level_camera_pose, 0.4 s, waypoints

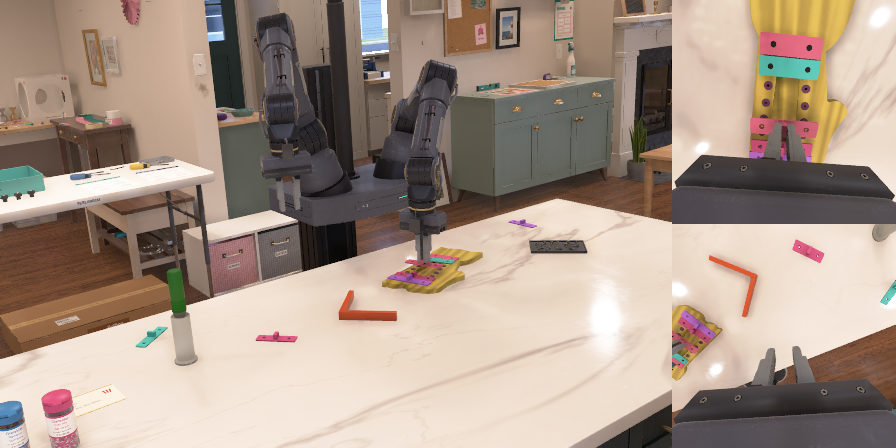R -138 428 1651, 0 100 1, -97 0 -24, 24. L 184 620 1772, -1 100 0, 82 1 -57, 7. Base. Camera 1434, -2 28 96, 100 7 0
R466607663500600501403500476024 L546655693499600500582501443007 B500500500

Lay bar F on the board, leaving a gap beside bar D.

L546657693499600500582501443000
